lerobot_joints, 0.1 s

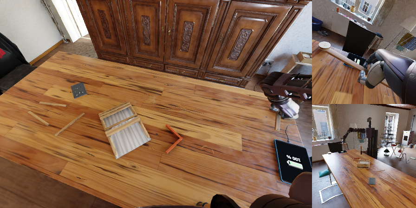R joints 109 66 -145 84 67 -81 155, 408 -552 310, 16 -19 -97, -60 -80 6, 4, tips 15 27 90, 15 49 92, 6 38 53, -8 36 47, -18 35 43. Torso joints 848. Base. Head -4 53. Camera 124 -11 801, 60 -4 -80, -7 -100 0
{"j1.pos": 108.7, "j2.pos": 65.9, "j3.pos": -144.7, "j4.pos": 83.6, "j5.pos": 67.2, "j6.pos": -81.0, "j7.pos": 155.4, "grip.pos": 5, "thumb_x.pos": 14.6, "thumb_y.pos": 27.0, "thumb_z.pos": 90.5, "index_x.pos": 15.1, "index_y.pos": 49.3, "index_z.pos": 91.8, "middle_x.pos": 5.7, "middle_y.pos": 37.6, "middle_z.pos": 52.8, "ring_x.pos": -8.3, "ring_y.pos": 35.8, "ring_z.pos": 46.7, "little_x.pos": -18.2, "little_y.pos": 34.9, "little_z.pos": 42.6, "t1.pos": 848.4, "forward.pos": 0.0, "left.pos": 0.0, "turn_left.pos": 0.0, "pan.pos": -4.0, "tilt.pos": 53.1}

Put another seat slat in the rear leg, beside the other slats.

{"j1.pos": 108.8, "j2.pos": 65.9, "j3.pos": -144.7, "j4.pos": 83.7, "j5.pos": 67.2, "j6.pos": -81.1, "j7.pos": 155.4, "grip.pos": 0, "thumb_x.pos": 14.7, "thumb_y.pos": 33.7, "thumb_z.pos": 87.8, "index_x.pos": 16.2, "index_y.pos": 42.7, "index_z.pos": 88.5, "middle_x.pos": 5.7, "middle_y.pos": 37.6, "middle_z.pos": 52.8, "ring_x.pos": -8.4, "ring_y.pos": 35.7, "ring_z.pos": 47.2, "little_x.pos": -17.9, "little_y.pos": 34.9, "little_z.pos": 42.7, "t1.pos": 848.4, "forward.pos": 14.4, "left.pos": 33.8, "turn_left.pos": 0.3, "pan.pos": -4.0, "tilt.pos": 53.1}
